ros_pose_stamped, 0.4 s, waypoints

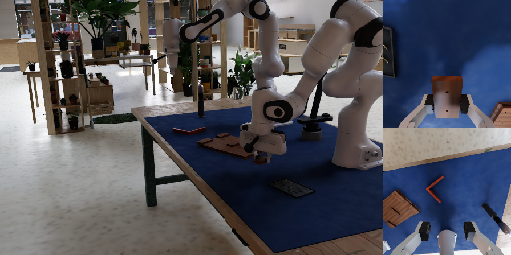R 591 -454 330, 0 0 -100, -17 -99 0, 50. L 448 315 62, 0 1 -100, 48 -88 -1, 36. Camera 1181 1678 610, -30 -92 -26, -95 32 -3
right_pose: {position: {x: 0.5911, y: -0.4542, z: 0.3299}, orientation: {x: -0.996, y: 0.084, z: 0.000, w: 0.001}}
right_gripper: {position: 0.0501}
left_pose: {position: {x: 0.4483, y: 0.3152, z: 0.0616}, orientation: {x: -0.969, y: -0.247, z: -0.001, w: 0.003}}
left_gripper: {position: 0.0359}

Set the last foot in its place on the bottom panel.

right_pose: {position: {x: 0.5910, y: -0.4542, z: 0.3299}, orientation: {x: -0.996, y: 0.084, z: 0.000, w: 0.002}}
left_pose: {position: {x: 0.3988, y: 0.1629, z: 0.0707}, orientation: {x: -0.976, y: -0.220, z: -0.001, w: -0.001}}
left_gripper: {position: 0.0300}
